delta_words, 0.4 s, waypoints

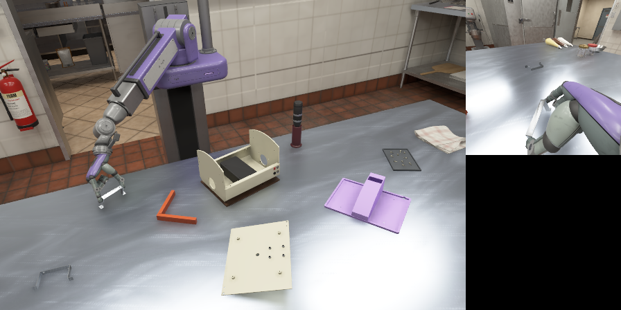R -462 663 852, 46 83 -33, -61 3 -79, 44, tips 15 3 122, 15 92 122, 7 32 70, -8 29 65, -17 31 56. Base. Camera 711, -3 53 84, 100 6 0

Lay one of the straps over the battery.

R left 4 down 4 away 2 tipnear 12 tipright 15 close 15t501513500i501490502m500500501r500500499l500500501 B500499500
